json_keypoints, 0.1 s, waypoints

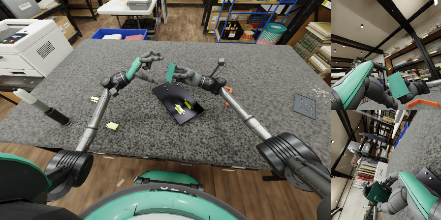R 570 26 170, -36 88 29, 86 44 -25, 52, tips 15 13 125, 24 80 125, 6 80 126, -10 43 56, -22 42 51. L 555 90 188, 23 -92 -31, -42 19 -89, 95, tips 15 9 124, 23 -101 126, 6 -102 125, -10 -40 66, -21 -39 60. Base. Camera 136 8 509, 55 7 -83, 10 -99 -1
{"right": {"points": [614.0, -79.5, 134.2, 539.3, 10.7, 178.5, 601.1, 42.2, 160.7], "thumb": [15.1, 13.3, 124.5], "index": [24.2, 79.7, 125.2], "middle": [6.3, 80.1, 125.5], "ring": [-10.0, 43.2, 55.6], "little": [-21.6, 41.9, 50.5]}, "left": {"points": [527.3, 201.2, 224.3, 530.8, 101.4, 136.4, 578.8, 79.3, 238.8], "thumb": [15.0, 8.7, 124.1], "index": [23.3, -100.5, 126.0], "middle": [6.3, -102.5, 125.2], "ring": [-9.8, -40.2, 65.9], "little": [-21.4, -39.2, 59.6]}, "base": [0.0, 0.0, 0.000]}

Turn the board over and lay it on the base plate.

{"right": {"points": [614.1, -80.4, 135.2, 545.9, 13.5, 177.3, 595.1, 38.4, 162.6], "thumb": [15.9, 24.5, 123.4], "index": [22.8, 73.7, 124.6], "middle": [6.3, 75.9, 124.1], "ring": [-10.3, 42.8, 55.9], "little": [-21.1, 41.5, 50.7]}, "left": {"points": [527.2, 200.8, 224.6, 530.9, 101.3, 136.2, 579.1, 79.0, 238.5], "thumb": [15.1, 8.2, 124.4], "index": [23.4, -101.6, 125.9], "middle": [6.2, -101.7, 126.0], "ring": [-9.8, -40.3, 65.7], "little": [-21.2, -39.3, 59.1]}, "base": [0.0, 0.3, 0.000]}
